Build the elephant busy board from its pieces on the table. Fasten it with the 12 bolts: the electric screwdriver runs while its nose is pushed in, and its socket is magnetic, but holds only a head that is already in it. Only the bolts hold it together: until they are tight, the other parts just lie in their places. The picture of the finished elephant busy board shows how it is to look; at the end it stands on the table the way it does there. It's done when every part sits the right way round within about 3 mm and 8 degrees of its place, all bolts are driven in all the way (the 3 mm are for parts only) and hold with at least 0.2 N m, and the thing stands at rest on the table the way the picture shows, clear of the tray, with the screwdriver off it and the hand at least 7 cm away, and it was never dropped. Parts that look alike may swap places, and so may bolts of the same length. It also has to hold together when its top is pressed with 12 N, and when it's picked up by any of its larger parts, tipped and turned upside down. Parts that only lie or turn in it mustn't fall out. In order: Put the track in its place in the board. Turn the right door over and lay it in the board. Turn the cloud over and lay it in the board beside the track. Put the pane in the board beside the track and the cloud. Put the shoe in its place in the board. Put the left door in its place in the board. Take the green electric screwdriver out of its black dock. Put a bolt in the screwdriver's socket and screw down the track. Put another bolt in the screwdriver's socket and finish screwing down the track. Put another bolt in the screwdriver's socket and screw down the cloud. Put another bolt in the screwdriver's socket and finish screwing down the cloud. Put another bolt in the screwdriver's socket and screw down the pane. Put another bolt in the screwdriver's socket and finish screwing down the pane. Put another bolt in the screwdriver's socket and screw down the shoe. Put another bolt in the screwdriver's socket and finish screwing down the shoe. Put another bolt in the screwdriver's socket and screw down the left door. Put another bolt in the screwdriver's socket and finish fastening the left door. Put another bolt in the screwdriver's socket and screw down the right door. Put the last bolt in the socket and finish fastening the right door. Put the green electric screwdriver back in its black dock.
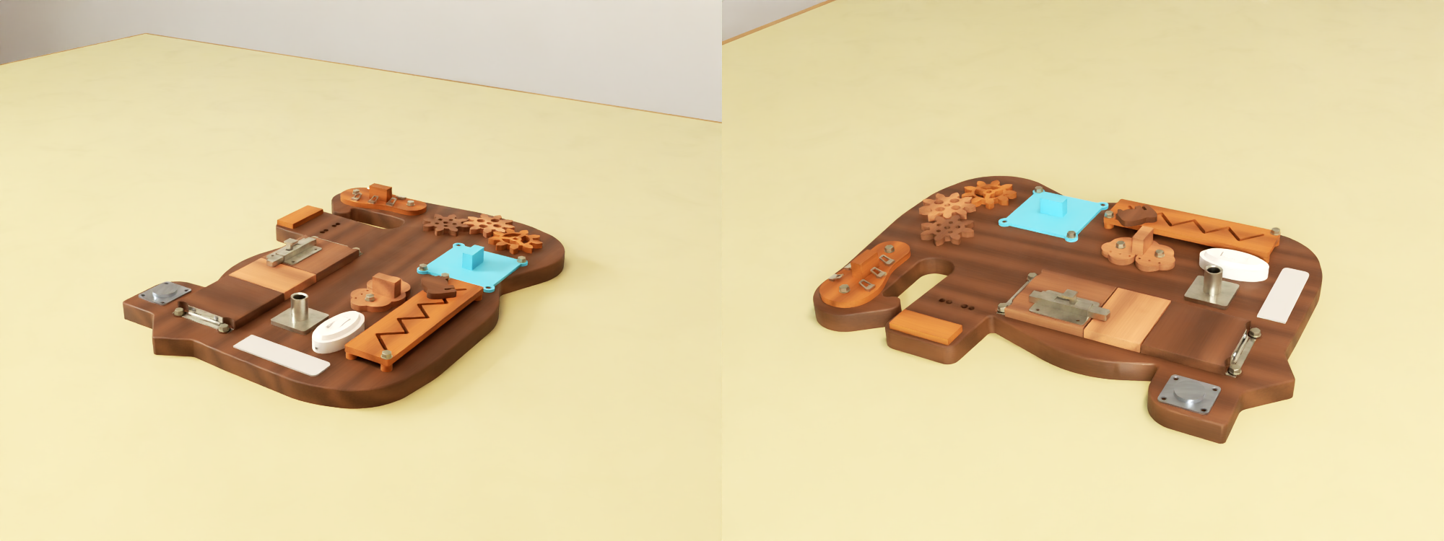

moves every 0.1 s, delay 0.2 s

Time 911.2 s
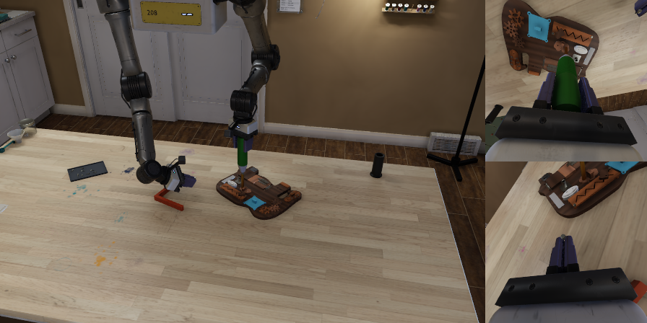C533 R452746598580550535532515406002e400665638 L499709599500600499423501564037e522651678

hold
hold
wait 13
L500500500
L497499500500500498500
L488499499501500492500
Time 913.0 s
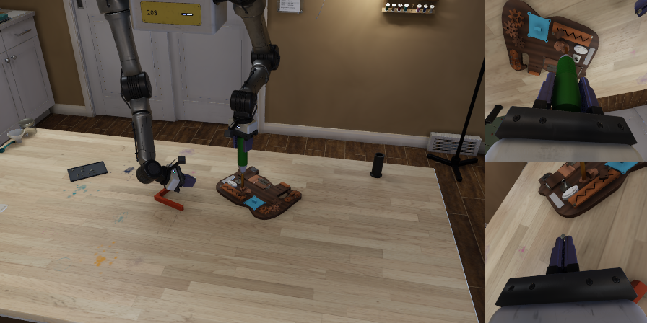C533 R452746598580550535532515406002e400665638 L499709599500600498423501564037e522651678

L480500498502500487500
L477502497502500485500e471513488
L478504497502500486500
L478505497502500486500
L478506497502500486500
